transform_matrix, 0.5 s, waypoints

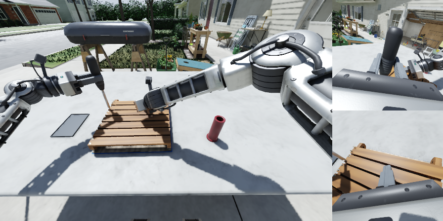R 572 112 69, 67 41 -62, 53 -85 0, 0. L 561 275 220, 65 -76 -3, -76 -65 0, 34. Base. Head 0 40. Camera 124 0 406, 77 0 -64, 0 -100 0
right matrix: 0.527 0.529 0.665 0.572 0.329 -0.849 0.413 0.112 0.783 0.001 -0.621 0.069; gripper: 0.000
left matrix: 0.019 -0.759 0.651 0.561 -0.020 -0.651 -0.759 0.275 1.000 0.001 -0.028 0.220; gripper: 0.034
base: 0.000 0.000 0.000
head: 0.001 0.696

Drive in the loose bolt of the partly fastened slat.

right matrix: 0.546 0.528 0.650 0.571 0.340 -0.849 0.404 0.110 0.765 0.000 -0.644 0.055
left matrix: 0.019 -0.759 0.651 0.562 -0.019 -0.651 -0.759 0.276 1.000 0.002 -0.027 0.215; gripper: 0.024
head: 0.003 0.696
